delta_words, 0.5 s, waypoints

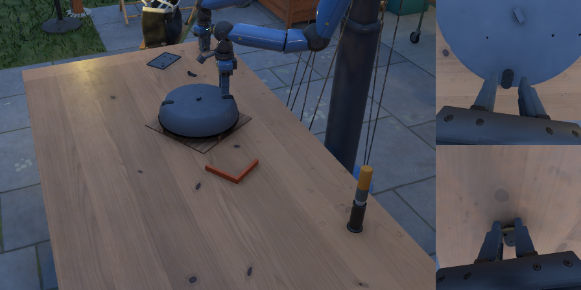R -73 1083 2291, 0 100 0, -78 0 -63, 22. L 15 949 1671, 0 100 0, -15 0 99, 36. Base. Camera 1855, -1 59 81, 100 1 0

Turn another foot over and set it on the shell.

R up 10 near 1 close 11 L right 3 up 2 tipaway 3 ccw 3 tipright 1 B500500500
